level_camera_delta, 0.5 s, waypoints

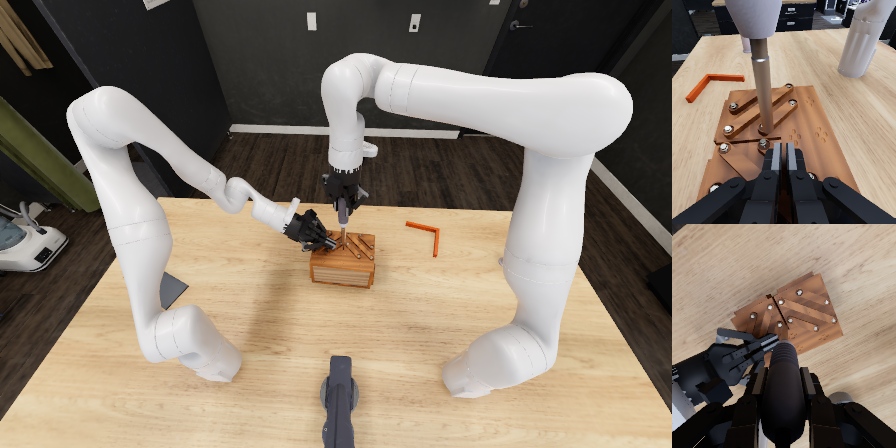R 19 492 470, -1 100 -1, 84 1 -55, 29. L -24 658 468, 86 46 -20, -23 0 -97, 4. Camera 1581, 0 77 64, 100 0 0

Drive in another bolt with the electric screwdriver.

R500500500500500500491 L499502500500500501502
